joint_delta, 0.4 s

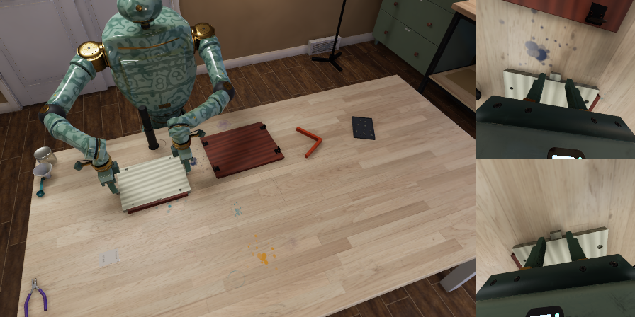R joints 83 41 -70 81 -144 114 87, 595 -276 45, 0 0 -100, -100 -3 0, 40. L joints 84 5 -70 67 105 -121 10, 586 17 46, 0 0 -100, 100 3 0, 39. Torso joints 211. Base. Camera 1465 -44 1030, -64 21 -74, 32 95 -1

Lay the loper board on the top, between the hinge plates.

R469494510488491475503500 L475499498490461530473500 B500500500
